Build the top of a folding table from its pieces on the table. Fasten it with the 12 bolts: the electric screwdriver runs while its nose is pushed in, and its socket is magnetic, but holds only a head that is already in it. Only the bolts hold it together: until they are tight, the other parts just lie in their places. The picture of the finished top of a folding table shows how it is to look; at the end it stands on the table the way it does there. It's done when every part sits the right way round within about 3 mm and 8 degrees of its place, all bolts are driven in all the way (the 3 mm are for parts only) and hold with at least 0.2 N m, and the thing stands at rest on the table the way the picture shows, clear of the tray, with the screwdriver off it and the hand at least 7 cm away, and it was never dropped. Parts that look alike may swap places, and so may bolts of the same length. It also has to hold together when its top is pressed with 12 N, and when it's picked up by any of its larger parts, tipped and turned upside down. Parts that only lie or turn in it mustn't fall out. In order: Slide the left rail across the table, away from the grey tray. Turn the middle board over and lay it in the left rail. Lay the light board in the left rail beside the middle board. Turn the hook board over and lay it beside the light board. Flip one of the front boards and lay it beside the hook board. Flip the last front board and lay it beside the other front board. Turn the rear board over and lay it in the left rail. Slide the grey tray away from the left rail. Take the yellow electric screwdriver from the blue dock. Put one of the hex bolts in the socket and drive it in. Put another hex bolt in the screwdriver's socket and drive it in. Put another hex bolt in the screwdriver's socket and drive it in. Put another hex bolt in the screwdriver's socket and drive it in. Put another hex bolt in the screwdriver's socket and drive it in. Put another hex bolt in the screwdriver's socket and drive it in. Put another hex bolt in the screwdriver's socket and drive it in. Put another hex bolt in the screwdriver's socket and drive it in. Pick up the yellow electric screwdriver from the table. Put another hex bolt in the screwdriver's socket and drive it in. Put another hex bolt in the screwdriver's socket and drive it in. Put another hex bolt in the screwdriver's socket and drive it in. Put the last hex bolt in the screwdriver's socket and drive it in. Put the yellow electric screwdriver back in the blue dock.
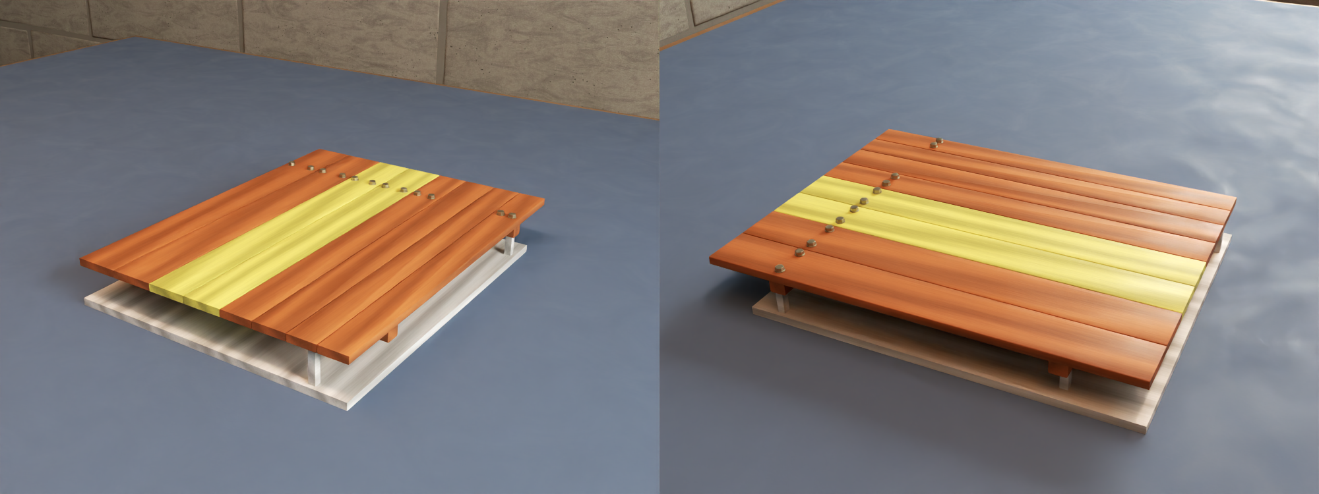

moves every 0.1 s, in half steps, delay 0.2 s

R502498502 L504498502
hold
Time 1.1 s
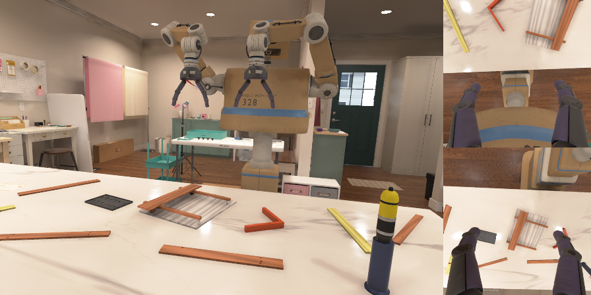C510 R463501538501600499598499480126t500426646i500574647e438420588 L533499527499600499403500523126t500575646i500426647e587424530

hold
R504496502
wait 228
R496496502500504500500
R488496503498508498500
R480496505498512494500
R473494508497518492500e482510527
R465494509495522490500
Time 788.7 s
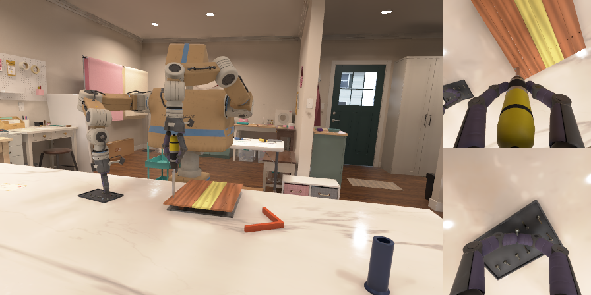C510 R383594511509600504551499414000t500493629i500507630e355503550 L455550483501600503578501437025t500522645i500480646e499470520

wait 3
Le485538487
hold
L504500504
L502504504
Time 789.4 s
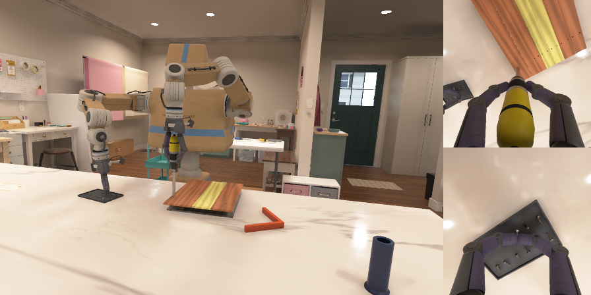C510 R383594511509600504551499414000t500493629i500507630e355503550 L455550484501600503578501437025t500522645i500480646e500470520

L502504502
L502504502
L504504504
L504504504t500477490
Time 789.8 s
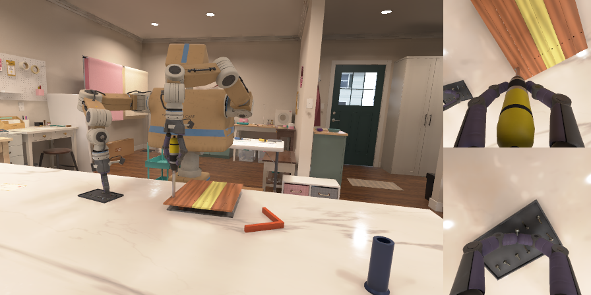C510 R383594511509600504551499414000t500493629i500507630e355503550 L455551483501600503578501437025t500522645i500480646e500471520

L502506504
L502508502
L504508502
R500496502 L504508504
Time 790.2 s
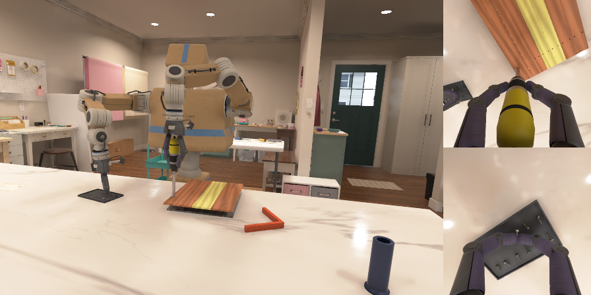C510 R383594511509600504551499414000t500493629i500507630e355503550 L455552484501600503578501437025t500522645i500480646e500471519

hold
L502506502
hold
hold
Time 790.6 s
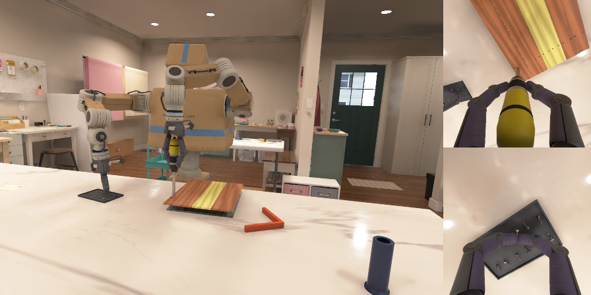C510 R383594511509600504551499414000t500493629i500507630e355503550 L455553484501600503578501437025t500521645i500480646e500472519

L504506504
hold
hold
hold
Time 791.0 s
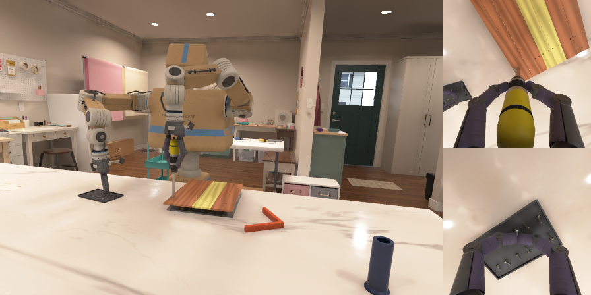C510 R383594511509600504551499414000t500493629i500507630e355503550 L455553483501600503578501437025t500521645i500480646e500472519

hold
L502506504
hold
hold
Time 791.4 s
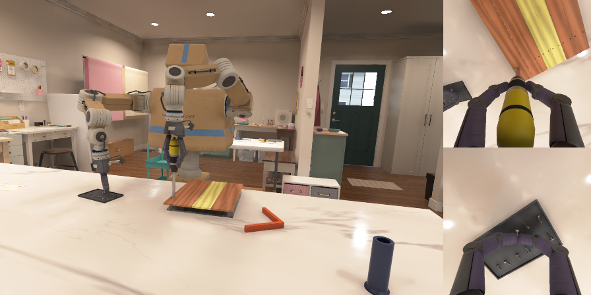C510 R383594511509600504551499414000t500493629i500507630e355503550 L455553483501600503578501437025t500521645i500480646e500472519

hold
hold
hold
L504506504
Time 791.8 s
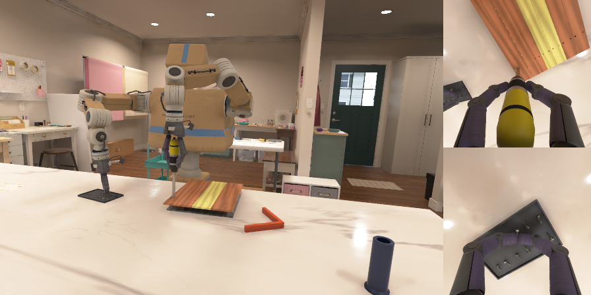C510 R383594511509600504551499414000t500493629i500507630e355503550 L455553483501600503578501437025t500521645i500480646e500472519

hold
hold
L502506502
hold
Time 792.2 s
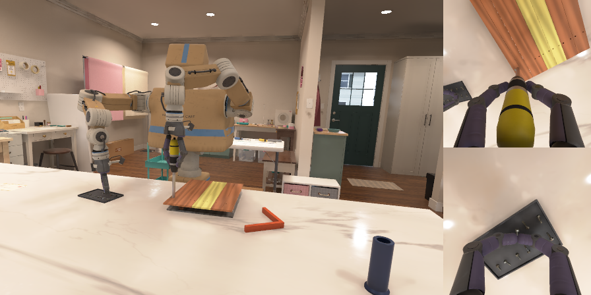C510 R383594511509600504551499414000t500493629i500507630e355503550 L455553484501600503578501437025t500521645i500480646e500472519

hold
L504506504
hold
hold
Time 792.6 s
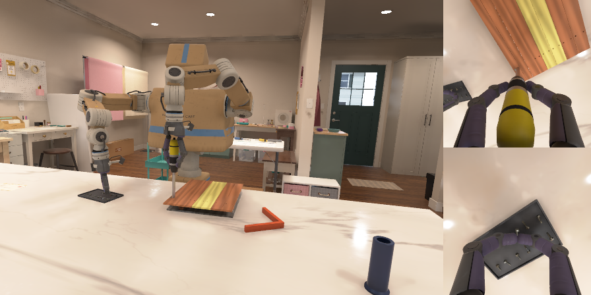C510 R383594511509600504551499414000t500493629i500507630e355503550 L455553483501600503578501437025t500521645i500480646e500472519

hold
L502506504
Ri500495497
L504506504
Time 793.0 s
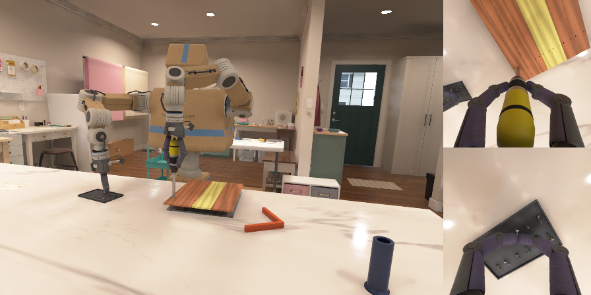C510 R383594511509600504551499414000t500493629i500507630e355503550 L455553483501600503578501437025t500521645i500480646e500472519

hold
hold
hold
hold
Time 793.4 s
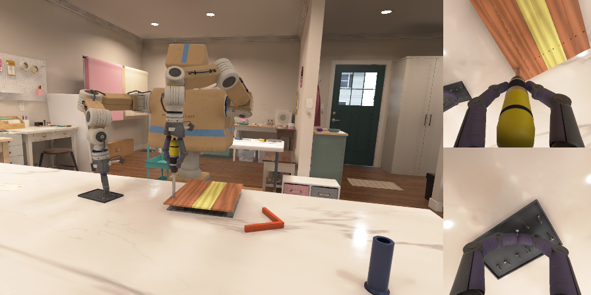C510 R383594511509600504551499414000t500493629i500507630e355503550 L455554484501600503578501437025t500521645i500480646e500472519

hold
hold
hold
hold
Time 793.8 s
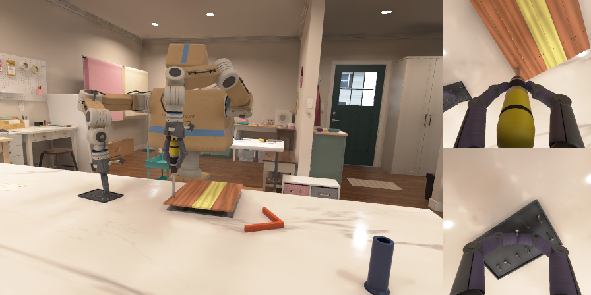C510 R383594511509600504551499414000t500493629i500507630e355503550 L455554484501600503578501437025t500521645i500480646e500472519

hold
hold
hold
hold
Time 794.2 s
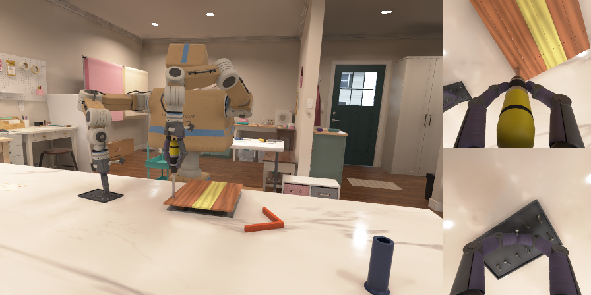C510 R383594511509600504551499414000t500493629i500507630e355503550 L455554484501600503578501437025t500521645i500480646e500472519

hold
hold
hold
hold
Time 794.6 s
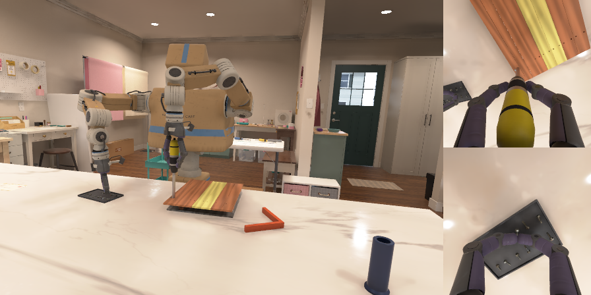C510 R383594511509600504551499414000t500493629i500507630e355503550 L455554484501600503578501437025t500521645i500480646e500472519

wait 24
R500492504500502500500
R498482504500506500500 L504504502
R495468508500512500500 L506502500502500502500
R489454513500518502500e485466511 L510500497504500506500
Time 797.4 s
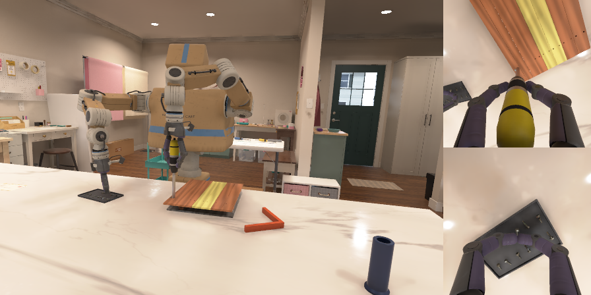C510 R383593511509600504550499413000t500493629i500507630e354503550 L455554484501600503578501437025t500521645i500480646e500472519

R477446520500524500500 L516502495509500509500
R468440528502528500500e464452531 L519502491511500513500
R457444537502530500500e459452539 L521504486513500515500e529518482
R447450544502532500500e453456548 L525506486515500519500
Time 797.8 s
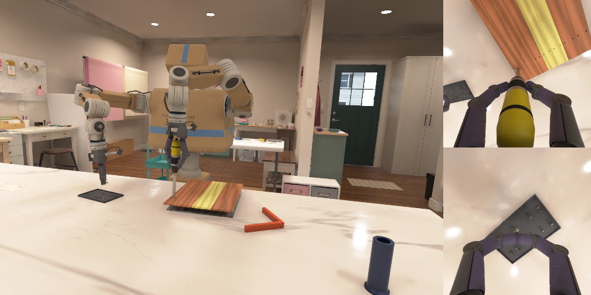C510 R379584514510600502536498407000t500493629i500507630e349497553 L457553482496600507577508437025t500521645i500480646e503473518

R441456545500532500500 L525506484515500519500
R438466551502532500500 L525508486515500517500
R436464551502534498500e451480564 L519504491513500513500
R436464555502538496500e453474574 L516502495509500511500
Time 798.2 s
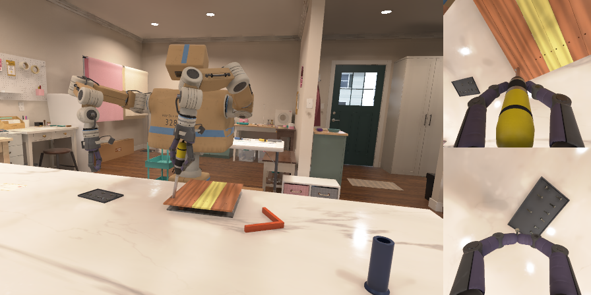C510 R368574524510600500514498401000t500493629i500507630e338488564 L461554479483597518575524439025t500521645i500480646e510476514

R440464559499540490500 L510494499505500508500
R445464562497542484500 L506488502
R450464562495542480500 L498478506500498498500
R455468566494542476500 L497472508496500494500
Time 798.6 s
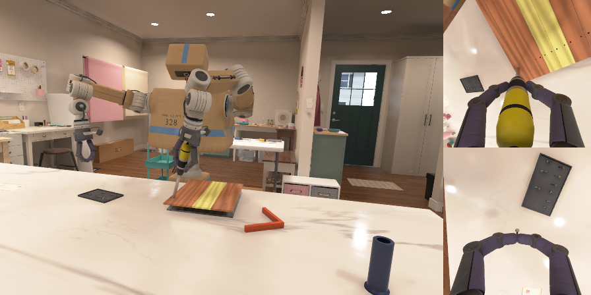C510 R354567536515599496485498401000t500493629i500507630e326485582 L463554477477594523573533440025t500522645i500480646e513478513

R466472559492538477500 L493472513491500491500
R474476552490532477500 L489472517489500489500
R485482541490524479500 L485472519487500485500
R493488535488518479500 L482472521485500481500
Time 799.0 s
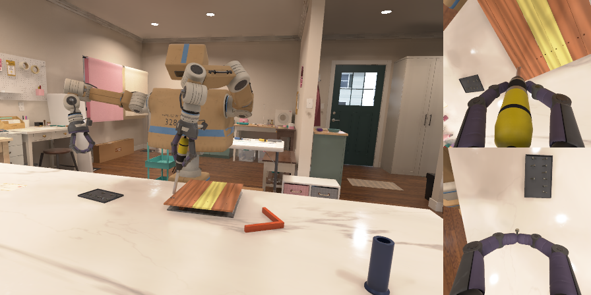C510 R347562547527595485458497409000t500493629i500506630e317492608 L462549478481596520575528440025t500521645i500480646e511475514

R500492524489512481500 L478472526485502481500i500534483
R509496519489508481500 L476472532485506481500
R519498511489504483500 L475472538489510485500
R525500506489500483500 L473470544491514491500
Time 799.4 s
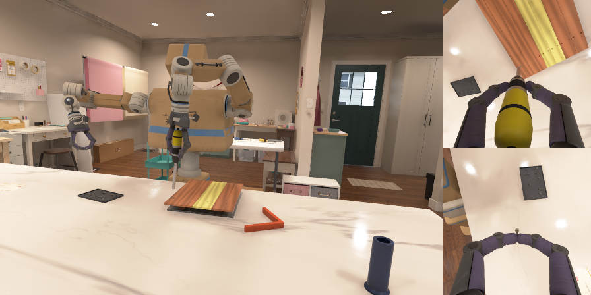C510 R345559555540587471445498417000t500493629i500506630e317501625 L456544483495600508577509437025t500521645i500480646e504469519

R530504500489498483500 L474470550496520494500
R538506493489498483500 L472470552498524498500
R543510489489496483500 L472468554500526500500
R547510484489494485500 L474470554502524500500
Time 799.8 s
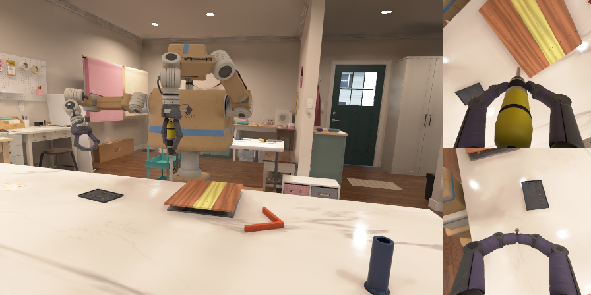C510 R351561555550579464444498417000t500493629i500506630e318506632 L450538492503600503569500427025t500521645i500480646e497463526

R551512482489492485500 L477474546502520500500
R558512476487492483500 L483478535500516500500
R562512471489494483500 L492486523500512500500
R564514469489494483500 L497490514
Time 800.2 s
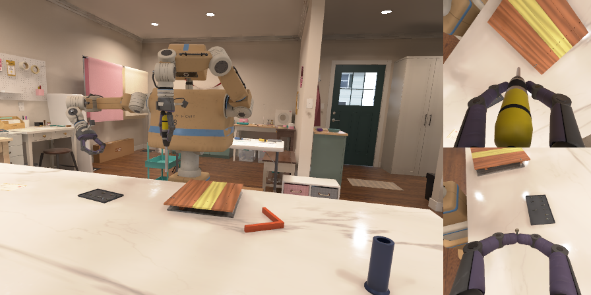C510 R361564551561569461448498415000t500493629i500506630e318507632 L444533503503600502555500417025t500521645i500480646e494459531

R566514467489494485500 L499494508
R568514467489494485500
R572514465489496483500
R573514462489496483500e497510430
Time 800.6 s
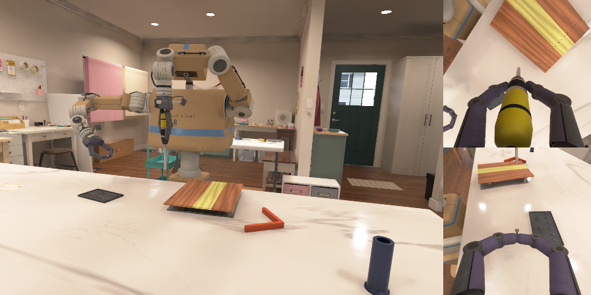C510 R373567544570560460452498412000t500493629i500506630e317504624 L442531505503600502552500415025t500521645i500480646e493458533

R573514462491496483500 Le498498502
R573514460491498483500e506526425 L504496504
R573512462491500485500
R574516464491502485500
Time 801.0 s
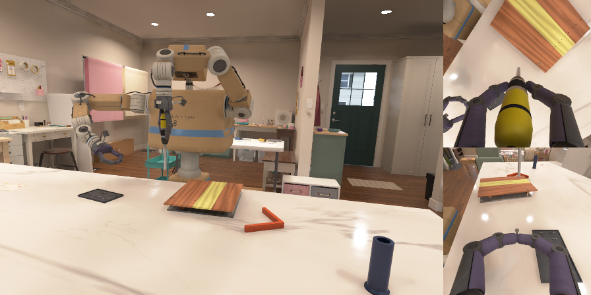C510 R390570535579546460455498411000t500493629i500506629e316505608 L442531505503600502552500415025t500521645i500480646e493458533

R573512460489502485500
R571514463491504485500
R570510465491506487500
R570510465491506487500e534546443
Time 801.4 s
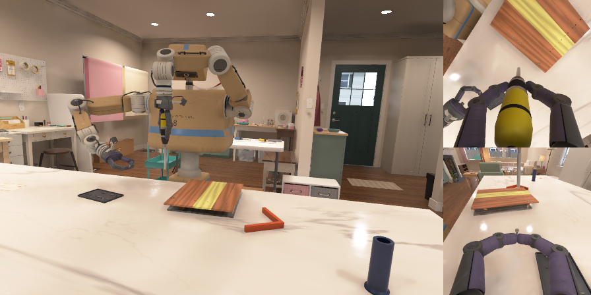C510 R406574527583535457455497411000t500493629i500506629e320513594 L442531505503600502552500415025t500521645i500480646e493457533

R566508467491508489500
R566508469493510488500
R564508471493512488500
R558506474493512488500
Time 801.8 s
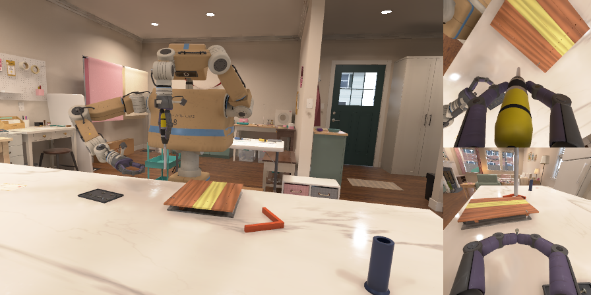C510 R420576519584524451451497413000t500493629i500506629e326522583 L442531505503600502552500415025t500521645i500480646e493457533

R554504476493514490500e542546471
R551502480493514490500
R549500482493516492500
R545498485493518492500
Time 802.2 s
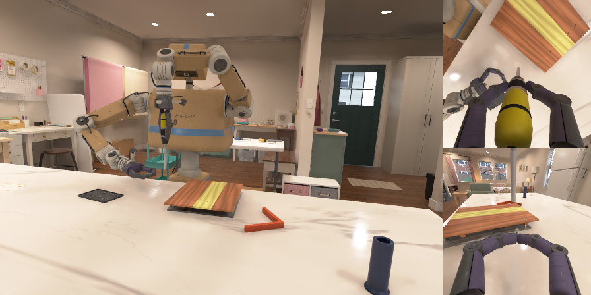C510 R430577513582516445444498417000t500493629i500506629e335533576 L442531505503600502552500415025t500521645i500480646e493457533

R541498489494518494500
R538496493494520494500
R534494495494522494500
R530492498496522496500e542538499
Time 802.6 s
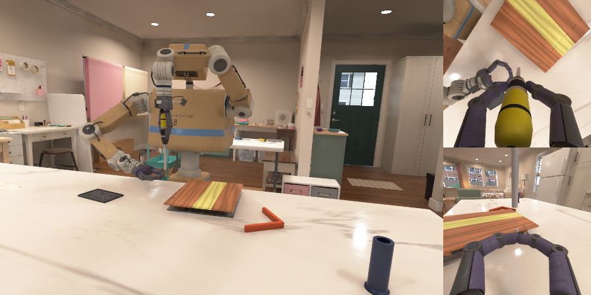C510 R441578509574508434434497425000t500493629i500506629e343542574 L442531505503600502552500415025t500521645i500480646e493457533

R524490502496522498500
R518488505498524498500
R515488507498522498500
R512488505498520498500
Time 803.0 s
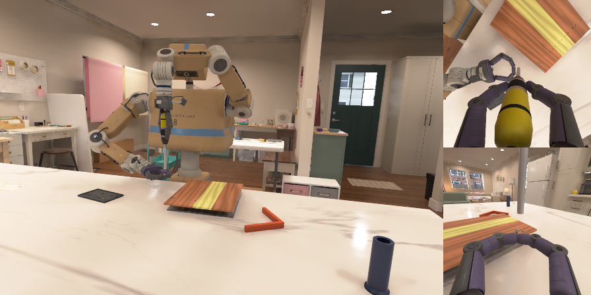C510 R446576508563504422422497437000t500493629i500506629e351551574 L442531505503600502552500415025t500521645i500480646e493457533

R510488501498516500500
R510490497500510500500
R508492495500506500500
R508492493
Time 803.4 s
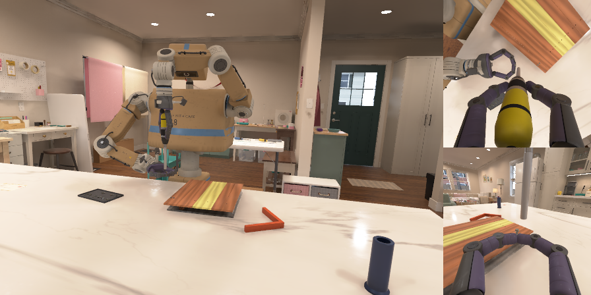C510 R448574508552503415415497448000t500493629i500506629e358557577 L442531505503600502552500415025t500521645i500480646e493457533

R506492494t500502499
hold
R502496500
hold
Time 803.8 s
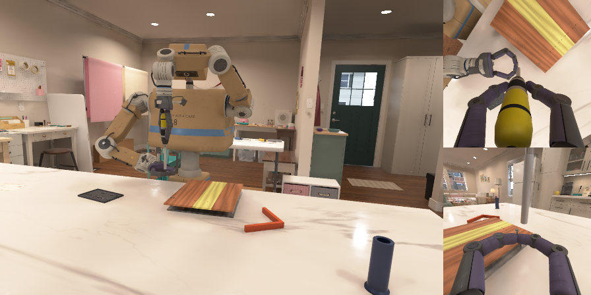C510 R449573507551503414414497449000t500493629i500506629e360558576 L442531505503600502552500415025t500521645i500480646e493457533

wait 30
Lt500478491
hold
hold
hold
hold
hold
hold
hold
hold
hold
hold
hold
hold
hold
hold
hold
hold
hold
hold
hold
hold
hold
hold
hold
hold
hold
hold
hold
hold
hold
R500496500 L502496502500496500500
R498494498 L502496502500490500500
R496492496 L502498502500484500500e500500502
R496492496 L502498502500482500500
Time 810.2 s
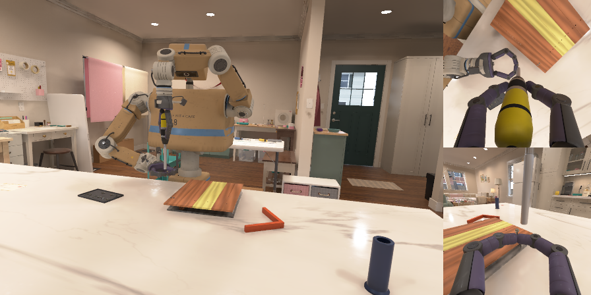C510 R449573506551503414414497449000t500493629i500506629e360558576 L442531505503600502553500415025t500521645i500480646e493457533

R496492496 L504496504500486500500i500534482
R498492496
R498492498
R500494500
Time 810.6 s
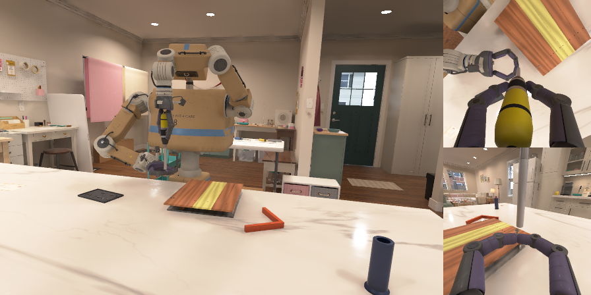C510 R448572505551503414414497449000t500493629i500506629e359557575 L442531505503600503562500422025t500521645i500480646e493457533

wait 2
L502496502
hold
Ri500497498
hold
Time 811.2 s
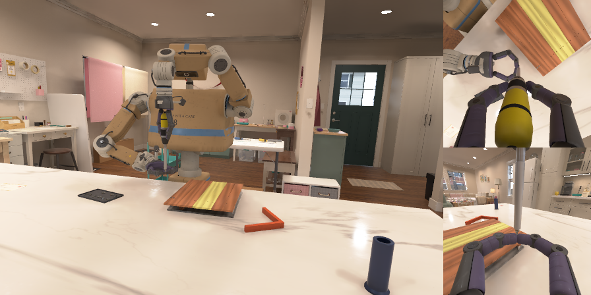C510 R447571505551503414414497449000t500493629i500506629e359557575 L442531504503600503563500422025t500521645i500480646e493457533

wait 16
L502500504
hold
hold
L504496502500498500500
L504498502500492500500
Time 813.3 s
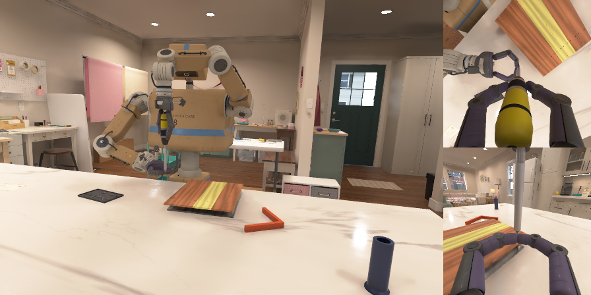C510 R447571505551503414414497449000t500493629i500506629e359557575 L442532505503600503563500422025t500521645i500480646e493457533

L502498502500486500500
L502496502500484500500
L502496504500486500500
L502498504500488502500
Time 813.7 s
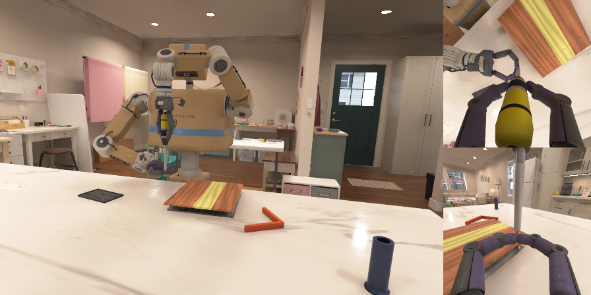C510 R448571505551503414414497449000t500493629i500506629e359557575 L442532504503600503568500427025t500521645i500480646e493458533

L502498504500490500500
L504496502500490500500
L502496502500490500500
L502496502500492500500
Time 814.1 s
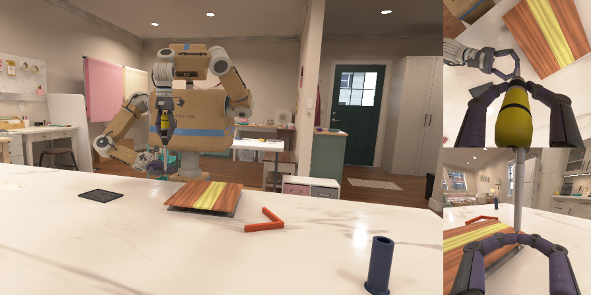C510 R448571505551503414414497449000t500493629i500506629e359557575 L442532504503600504574500433025t500521645i500480646e493458532

L502498502500492500500
L502498504500492500500
L502496504498494500500
L502496504498494500500
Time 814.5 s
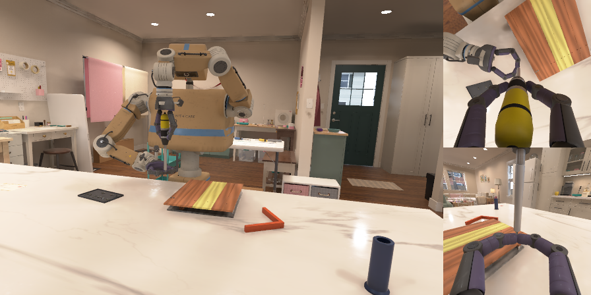C510 R447571505551503414414497449000t500493629i500506629e359557575 L442532504502600504579500438025t500521645i500480646e493459532

L502496502500494500500
L502498502500494500500
L502498502500494500500
L504496502500492500500
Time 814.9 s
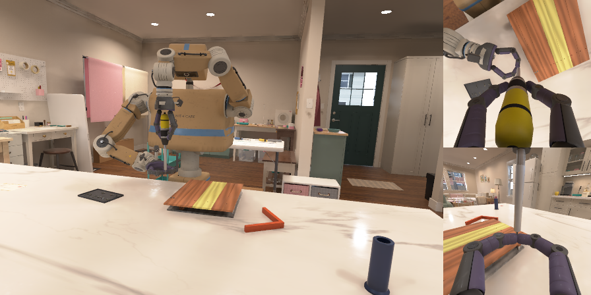C510 R448571505551503414414497449000t500493629i500506629e359557575 L442532504502600503581500442025t500521645i500480646e493459531

L504496502500492502500
L502498504500492502500
L502498504500492500500
Ri500496498 L502496502500492500500
